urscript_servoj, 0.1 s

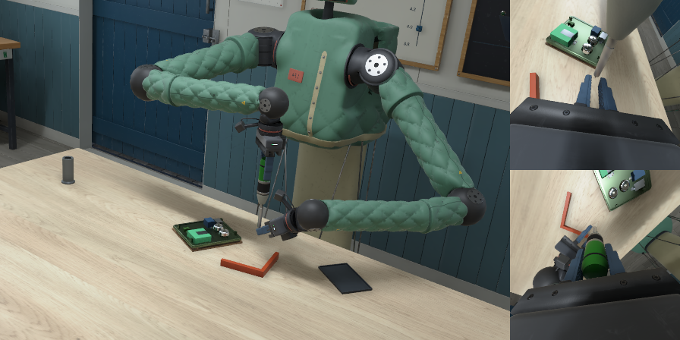R joints 81 13 -84 104 82 -97 -49, 641 174 260, 0 -1 -100, -65 -76 1, 36. L joints 28 52 -42 108 107 -67 111, 644 190 84, -14 -82 -56, -99 16 2, 14. Torso joints 716. Base. Camera 2083 1066 898, -79 -51 -35, -57 82 9
servoj([1.4102, 0.2221, -1.4586, 1.8205, 1.4351, -1.6866, -0.8504]) # right
rq_move(171) # right
servoj([0.4861, 0.9018, -0.7406, 1.8799, 1.8647, -1.1779, 1.9364]) # left
rq_move(222) # left
set_torso([0.716])
set_base([0.000, 0.000, 0.0000])

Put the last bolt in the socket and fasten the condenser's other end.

servoj([1.4117, 0.2218, -1.4569, 1.8209, 1.4362, -1.6871, -0.8501]) # right
rq_move(194) # right
servoj([0.4842, 0.9037, -0.7383, 1.8759, 1.8700, -1.1804, 1.9301]) # left
rq_move(217) # left
set_base([0.000, 0.000, 0.0001])
